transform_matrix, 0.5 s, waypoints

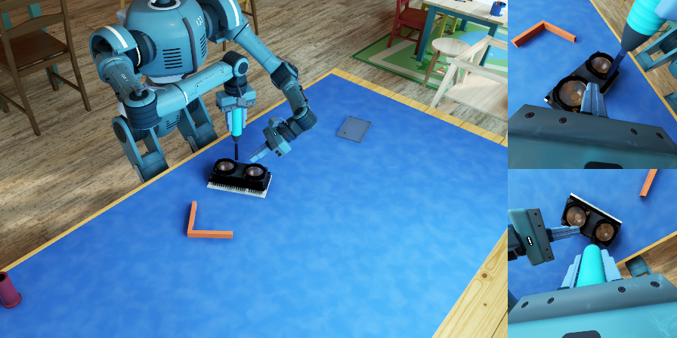R 379 -35 206, 1 0 -100, -36 -93 0, 34. L 430 -9 88, -41 -69 -60, -86 51 0, 0. Base. Camera 1230 -883 1056, -51 56 -65, 73 68 2
right matrix: 0.932 -0.362 0.010 0.379 -0.362 -0.932 -0.004 -0.035 0.010 0.000 -1.000 0.206; gripper: 0.034
left matrix: -0.308 -0.859 -0.410 0.430 -0.517 0.513 -0.686 -0.009 0.799 0.001 -0.602 0.088; gripper: 0.000
base: 0.000 0.000 0.000

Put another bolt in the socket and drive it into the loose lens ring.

right matrix: 0.932 -0.362 0.010 0.379 -0.362 -0.932 -0.004 -0.038 0.011 0.000 -1.000 0.205; gripper: 0.000
left matrix: -0.308 -0.859 -0.410 0.430 -0.517 0.513 -0.686 -0.009 0.799 0.001 -0.602 0.085
